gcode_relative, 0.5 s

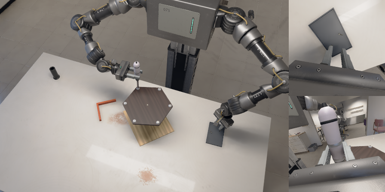R 369 -122 335, -9 100 0, 100 9 1, 34. L 352 380 70, 0 -5 -100, -60 -80 4, 26. Base. Camera 1138 277 1402, -50 -24 -83, -40 92 -3

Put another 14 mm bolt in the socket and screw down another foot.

T1 G91 G1 X0.0 Y0.0 Z0.5 A0.0 B0.0 C0.0 S0.0
T2 G91 G1 X-0.5 Y13.8 Z-31.2 A2.1 B-0.2 C1.9 S25.7
